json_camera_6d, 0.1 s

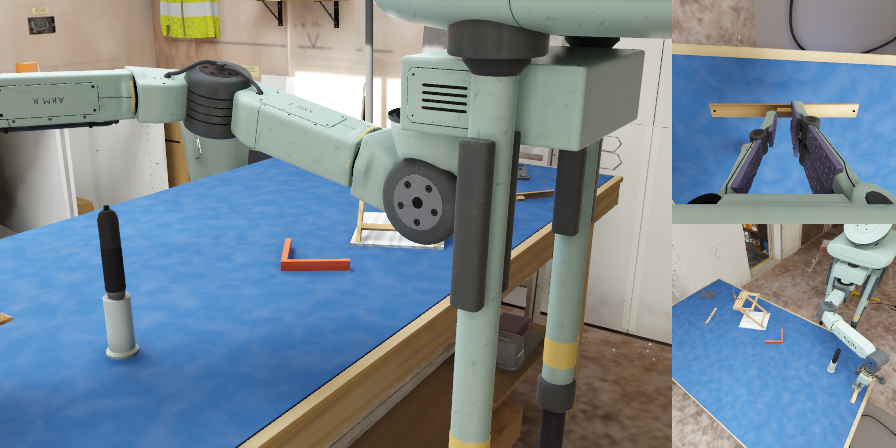R -494 84 989, 1 95 31, -83 -16 53, 17. Base. Camera 529, -1 -95 -32
{"arm": {"position": [-0.494, 0.084, 0.989], "rotation": [-0.551, 0.267, -0.791, -0.835, -0.164, 0.526], "gripper": 0.017}, "base": [0.000, 0.000, 0.000]}

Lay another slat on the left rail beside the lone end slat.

{"arm": {"position": [-0.496, 0.036, 0.970], "rotation": [-0.551, 0.271, -0.790, -0.835, -0.163, 0.526], "gripper": 0.011}, "base": [0.000, 0.000, 0.000]}
